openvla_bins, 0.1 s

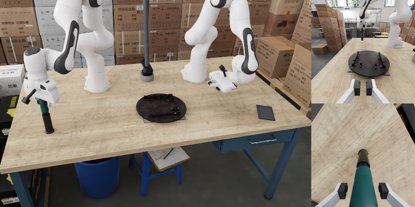R -564 -2 1365, -5 84 55, -89 -28 35, 56. L 332 -120 1628, -96 21 -20, -29 -54 79, 10. Camera 961, 4 -83 -56

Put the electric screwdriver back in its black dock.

128 128 128 128 128 128 200 128 128 128 128 128 128 32
